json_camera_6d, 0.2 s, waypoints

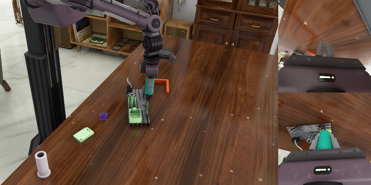R 46 -25 1293, -4 84 54, 9 54 -84, 36. L 79 -274 1892, -4 100 9, 87 -1 49, 8. Base. Camera 873, 4 -84 -54
{"right": {"position": [0.046, -0.025, 1.293], "rotation": [0.995, -0.011, 0.095, 0.086, 0.540, -0.837], "gripper": 0.036}, "left": {"position": [0.079, -0.274, 1.892], "rotation": [-0.490, -0.099, 0.866, 0.871, -0.008, 0.491], "gripper": 0.008}, "base": [0.000, 0.000, 0.000]}

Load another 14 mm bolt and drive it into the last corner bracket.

{"right": {"position": [0.046, -0.026, 1.292], "rotation": [0.996, -0.010, 0.093, 0.084, 0.541, -0.837], "gripper": 0.026}, "left": {"position": [0.086, -0.285, 1.915], "rotation": [-0.715, -0.147, 0.684, 0.698, -0.094, 0.710], "gripper": 0.018}, "base": [0.000, 0.000, 0.000]}
